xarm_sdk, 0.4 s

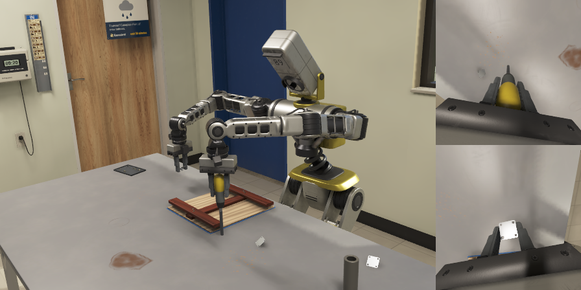R 321 -485 853, 0 0 -100, -100 -4 0, 33. L 592 89 978, 1 1 -100, 57 -82 0, 34. Base. Camera 1451 1092 1529, -62 -73 -29, -75 66 -5
right.set_servo_cartesian([320.5, -485.4, 853.3, 179.8, 0.2, -87.9])
right.set_gripper_position(253)
left.set_servo_cartesian([591.5, 89.0, 977.6, -179.9, -0.9, 34.7])
left.set_gripper_position(265)
base.move(0.0, 0.0, 0.0)

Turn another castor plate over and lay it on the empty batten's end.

right.set_servo_cartesian([320.4, -485.4, 853.2, 179.8, 0.2, -87.9])
right.set_gripper_position(0)
left.set_servo_cartesian([588.5, 97.8, 979.5, -179.8, -0.6, 34.5])
left.set_gripper_position(189)
base.move(-0.1, 0.0, 0.0)
